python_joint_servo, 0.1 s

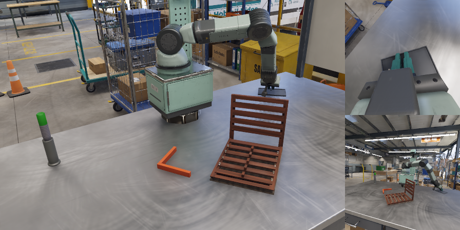R joints -50 77 33 93 -74 -17 2, 24 574 28, -48 62 -62, 79 61 0, 11. Camera 1164 -625 656, -80 40 -44, 47 88 -6
arm.servo_j([-0.874, 1.350, 0.580, 1.627, -1.299, -0.301, 0.030])
arm.gripper.move(0.011)

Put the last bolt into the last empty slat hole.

arm.servo_j([-0.870, 1.360, 0.580, 1.622, -1.301, -0.310, 0.024])
arm.gripper.move(0.012)
